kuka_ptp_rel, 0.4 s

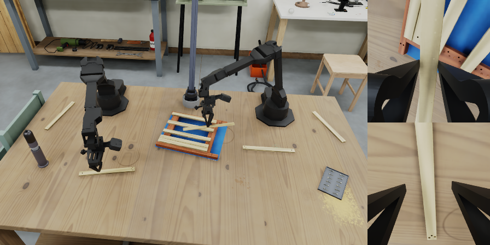R joints 13 33 75 0 72 -89, 546 -360 52, 0 0 -100, -98 -20 0, 56. L joints 68 16 93 -26 71 -6, 298 104 111, 39 13 -91, -91 -10 -40, 21. Camera 1300 84 1005, -74 -7 -66, -10 100 0

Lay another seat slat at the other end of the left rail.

L: PTP_REL {A1 4.09, A2 5.03, A3 -4.42, A4 15.73, A5 -0.56, A6 -12.92}
L: GRIP(17.7)
